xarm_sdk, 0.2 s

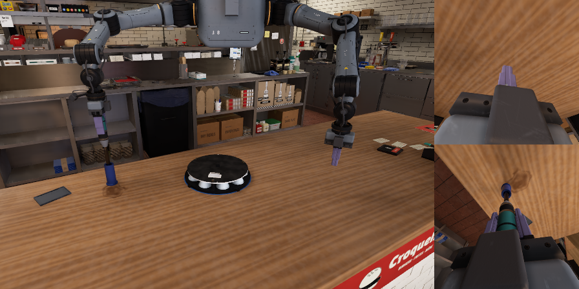R 454 -523 251, 0 0 -100, 98 20 0, 36. L 519 399 148, 0 0 -100, -46 -89 0, 0. Base. Camera 1440 -32 597, -92 -2 -38, -3 100 0
right.set_servo_cartesian([454.3, -522.6, 250.9, -179.9, 0.2, 101.6])
right.set_gripper_position(324)
left.set_servo_cartesian([519.5, 399.5, 148.2, 180.0, -0.2, -27.2])
left.set_gripper_position(0)
base.move(0.0, 0.0, 0.0)

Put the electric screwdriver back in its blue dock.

right.set_servo_cartesian([454.5, -523.6, 238.7, -180.1, 0.3, 101.6])
right.set_gripper_position(8)
left.set_servo_cartesian([519.7, 399.1, 148.0, 180.0, -0.2, -27.2])
base.move(0.0, -0.1, 0.0)
